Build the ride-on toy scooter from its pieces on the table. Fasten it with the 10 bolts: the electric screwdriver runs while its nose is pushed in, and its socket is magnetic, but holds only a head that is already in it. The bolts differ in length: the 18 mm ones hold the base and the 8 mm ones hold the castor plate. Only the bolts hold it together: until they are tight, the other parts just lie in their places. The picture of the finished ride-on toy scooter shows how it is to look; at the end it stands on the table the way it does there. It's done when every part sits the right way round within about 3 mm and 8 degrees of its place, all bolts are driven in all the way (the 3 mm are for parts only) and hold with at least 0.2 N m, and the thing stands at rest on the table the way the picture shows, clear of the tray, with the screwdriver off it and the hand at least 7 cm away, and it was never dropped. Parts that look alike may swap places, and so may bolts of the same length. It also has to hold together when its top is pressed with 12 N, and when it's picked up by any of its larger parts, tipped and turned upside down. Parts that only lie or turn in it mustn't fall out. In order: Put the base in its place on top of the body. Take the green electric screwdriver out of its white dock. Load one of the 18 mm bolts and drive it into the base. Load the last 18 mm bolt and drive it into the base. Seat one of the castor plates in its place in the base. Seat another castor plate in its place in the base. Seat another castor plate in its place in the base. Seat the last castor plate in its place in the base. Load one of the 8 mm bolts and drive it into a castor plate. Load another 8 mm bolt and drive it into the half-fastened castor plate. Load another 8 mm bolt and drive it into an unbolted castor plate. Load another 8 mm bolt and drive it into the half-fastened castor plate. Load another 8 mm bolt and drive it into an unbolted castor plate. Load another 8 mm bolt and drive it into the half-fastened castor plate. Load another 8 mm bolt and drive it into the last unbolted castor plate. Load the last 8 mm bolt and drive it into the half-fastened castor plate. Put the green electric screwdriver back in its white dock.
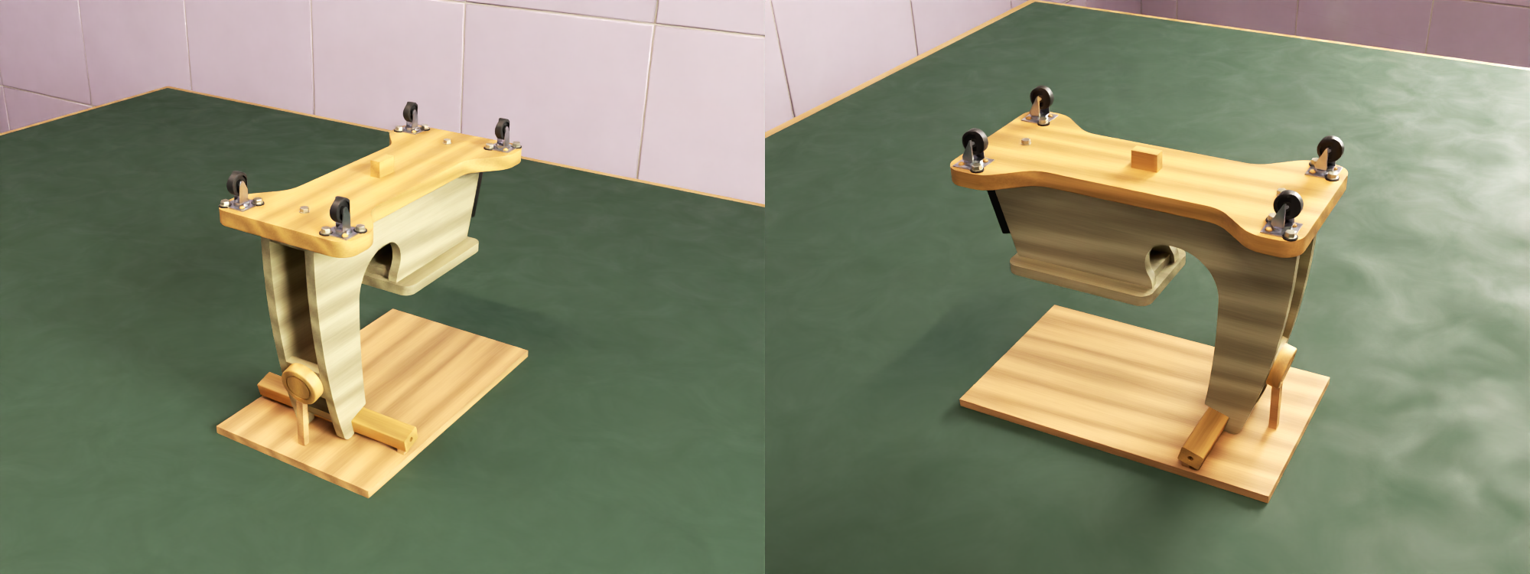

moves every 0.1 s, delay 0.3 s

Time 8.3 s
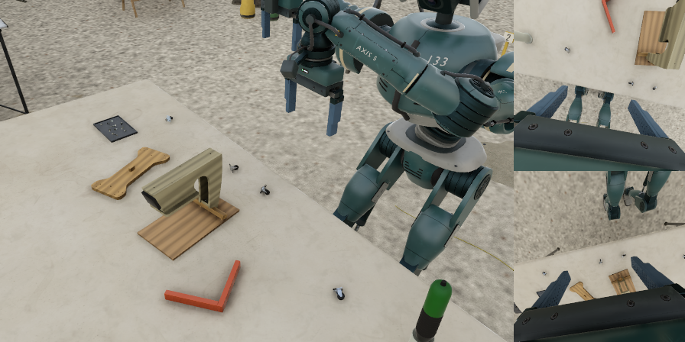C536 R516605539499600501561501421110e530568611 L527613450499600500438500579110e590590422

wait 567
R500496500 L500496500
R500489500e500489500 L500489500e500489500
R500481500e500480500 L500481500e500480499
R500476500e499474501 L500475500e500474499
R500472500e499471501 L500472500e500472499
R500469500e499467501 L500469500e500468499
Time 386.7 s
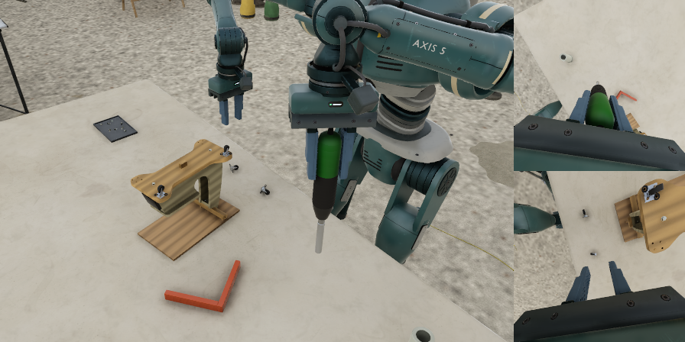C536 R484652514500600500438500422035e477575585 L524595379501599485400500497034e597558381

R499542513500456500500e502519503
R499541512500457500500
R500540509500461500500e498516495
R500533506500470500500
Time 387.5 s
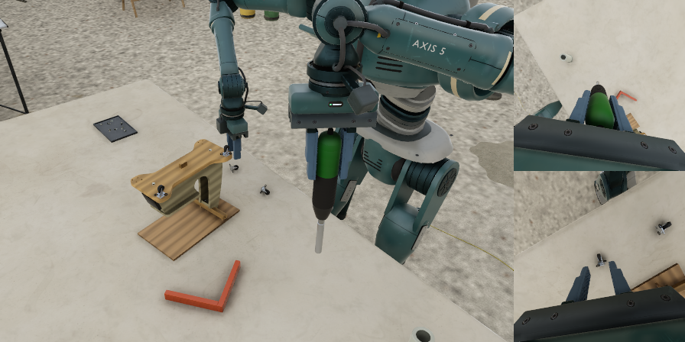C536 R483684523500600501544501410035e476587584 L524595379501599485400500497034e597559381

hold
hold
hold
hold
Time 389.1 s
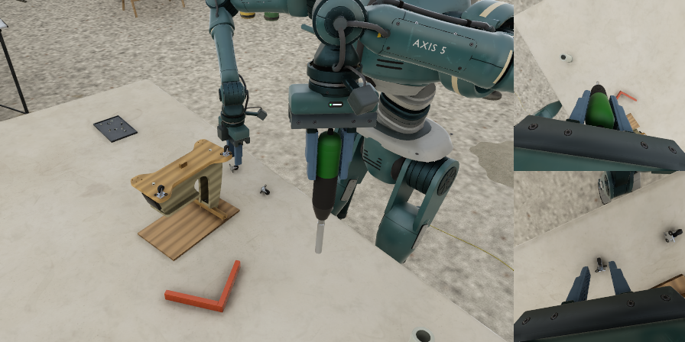C536 R484689523500600501548501412035e476589583 L524595379501599485400500497034e597558381

R501506500
R501506500
R500506501
R500506500
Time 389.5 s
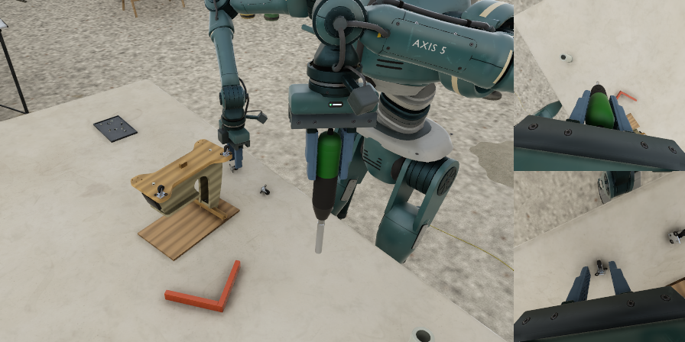C536 R484691523500600501547501412035e475591582 L524595379501599485400500497034e597558381

R500506500500500499500
R501506500
R500506501
R500506501
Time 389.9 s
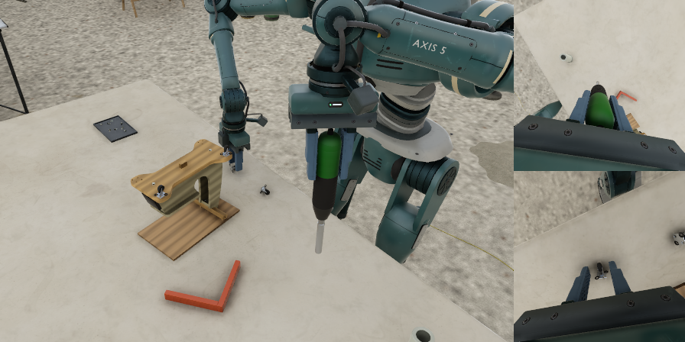C536 R484694523500600501547501412035e475592580 L524595379501599485400500497034e597558381

R500505501
R500505500
R500500500
hold
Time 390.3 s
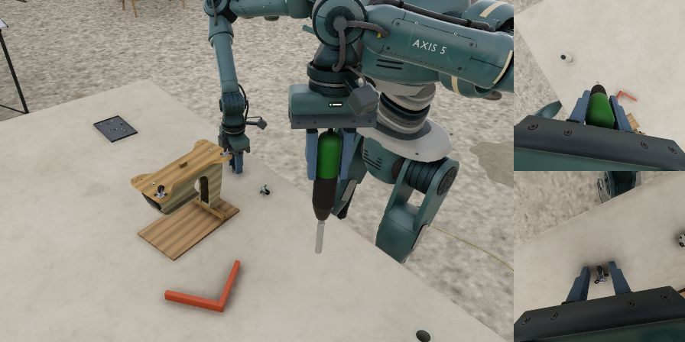C536 R484697523501600501547500412035e475593579 L524595379501599485400500497034e597558381

hold
hold
hold
hold
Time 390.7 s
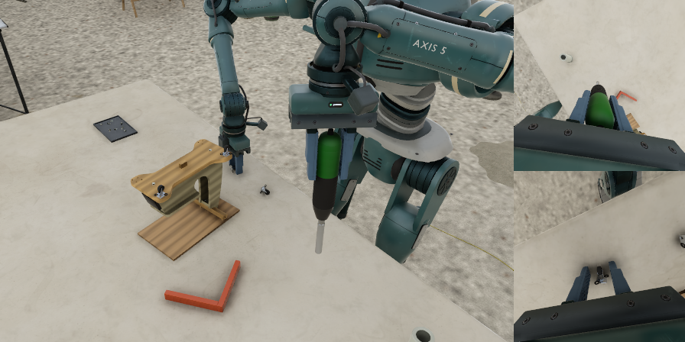C536 R484697523501600501547500412035e475593579 L524595379501599485400500497034e597558381

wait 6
R500500500500500500465
hold
hold
hold
hold
hold
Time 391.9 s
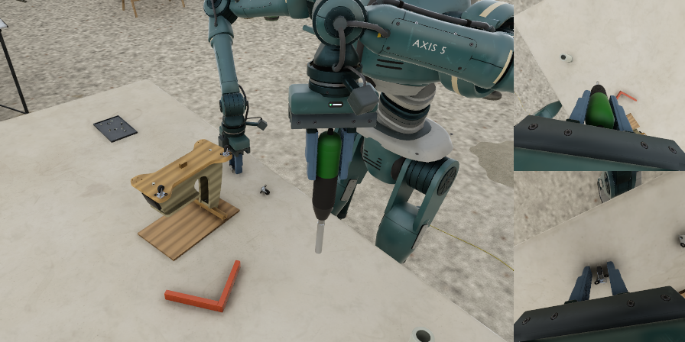C536 R484697523501600501547500412025e475593579 L524595379501599485400500497034e597558381

hold
hold
hold
hold
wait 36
